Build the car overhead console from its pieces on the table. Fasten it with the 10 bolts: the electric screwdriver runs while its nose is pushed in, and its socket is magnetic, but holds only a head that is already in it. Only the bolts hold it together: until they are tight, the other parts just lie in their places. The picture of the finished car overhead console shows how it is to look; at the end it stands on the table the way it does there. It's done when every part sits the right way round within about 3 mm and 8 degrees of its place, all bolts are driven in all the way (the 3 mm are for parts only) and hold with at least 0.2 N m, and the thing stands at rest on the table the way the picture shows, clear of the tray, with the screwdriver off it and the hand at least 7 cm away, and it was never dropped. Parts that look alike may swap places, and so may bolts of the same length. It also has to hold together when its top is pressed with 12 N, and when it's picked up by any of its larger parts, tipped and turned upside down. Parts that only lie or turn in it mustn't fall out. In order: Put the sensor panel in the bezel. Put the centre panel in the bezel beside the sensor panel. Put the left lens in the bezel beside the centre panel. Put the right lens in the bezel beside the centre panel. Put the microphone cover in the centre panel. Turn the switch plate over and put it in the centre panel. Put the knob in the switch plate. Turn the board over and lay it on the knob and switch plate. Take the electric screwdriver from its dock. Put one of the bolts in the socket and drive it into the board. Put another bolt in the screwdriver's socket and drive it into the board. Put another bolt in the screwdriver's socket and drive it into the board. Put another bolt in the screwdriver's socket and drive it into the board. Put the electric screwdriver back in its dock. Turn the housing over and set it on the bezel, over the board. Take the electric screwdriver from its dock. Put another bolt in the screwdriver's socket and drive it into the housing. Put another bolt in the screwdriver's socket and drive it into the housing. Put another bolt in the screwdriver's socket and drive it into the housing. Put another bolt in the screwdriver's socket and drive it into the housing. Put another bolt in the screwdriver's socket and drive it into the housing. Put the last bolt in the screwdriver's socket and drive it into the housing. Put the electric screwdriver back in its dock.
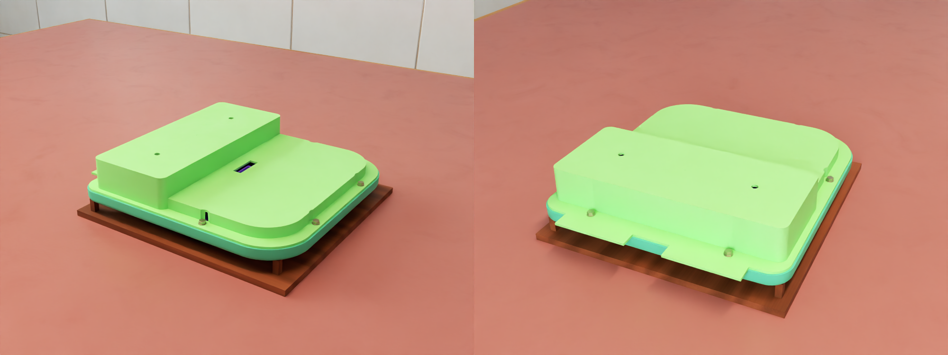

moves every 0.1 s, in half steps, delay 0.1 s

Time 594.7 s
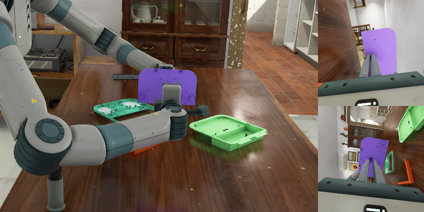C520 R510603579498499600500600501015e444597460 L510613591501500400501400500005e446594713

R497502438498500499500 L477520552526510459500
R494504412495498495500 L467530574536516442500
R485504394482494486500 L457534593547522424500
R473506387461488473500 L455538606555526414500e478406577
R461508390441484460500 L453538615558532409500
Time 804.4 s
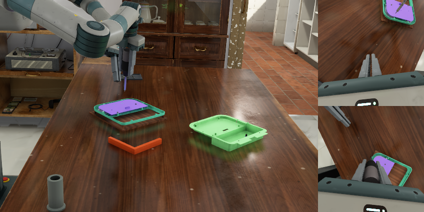C520 R472625703494597524583518447035e448572608 L457654770513586450445464425007e397568865

R582494400462500492500 L537496633529396552500
R573502413467500493500 L537496631531394545500e517476501
R552514440476500494500 L537496631532392539500
R528524465 L535498633534392532500
R508524485 L533498626532396526500
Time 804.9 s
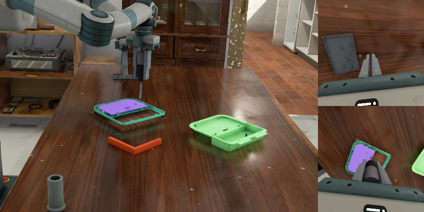C520 R487626686499600501583502445035e451564608 L464654798508597477524476406007e398562867

R500518494 L529500612531404522500
R499508496 L523506581525426516500
R497504497 L513518548517452510500
L505522524512476505500
L498516509
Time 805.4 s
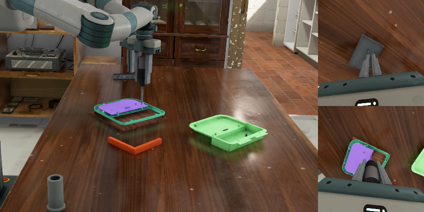C520 R488630685499600500583500445035e451565609 L469656817501600496573497432007e401561865

L497506503504496501500
L496502501
hold
hold
hold
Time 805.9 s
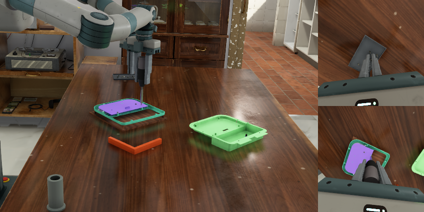C520 R488630685499600500583500445035e451565608 L469658818500600499575499434007e402563864

hold
L498496499
hold
hold
hold
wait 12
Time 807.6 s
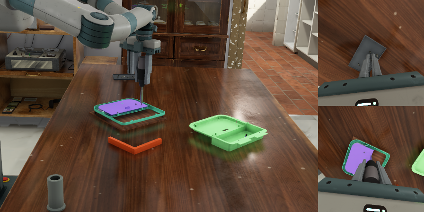C520 R488630685499600500583500445035e451565608 L469658818500600499575499434007e402563864

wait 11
R498498499
R498498501
R499502502
R500502506
R500504506
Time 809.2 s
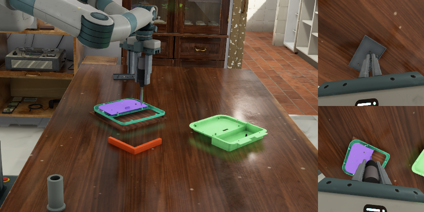C520 R488630685499600500583500445035e451566609 L469658818500600499575499434007e402563864

R499502504
R498502501
R498502499
R498502499
R498502499
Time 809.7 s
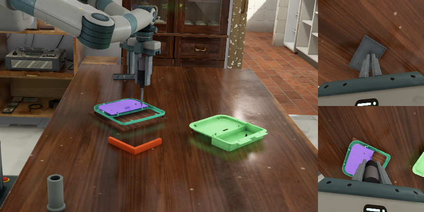C520 R488632686499600500583500445035e451566610 L469658818500600499575499434007e402563864

hold
R498500499
R498500499
R498502499
hold
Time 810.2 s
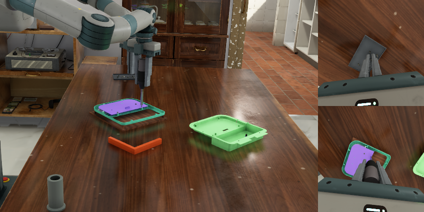C520 R488633686499600500583500445035e451567610 L469658818500600499575499434007e402563864

R499500498
hold
R499498498
R498498499
R497498497
R497498497
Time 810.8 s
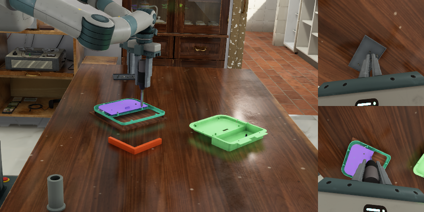C520 R488633686499600500583500445035e451567610 L469658818500600499575499434007e402563864

R498498499
hold
R498500501
hold
R498496499
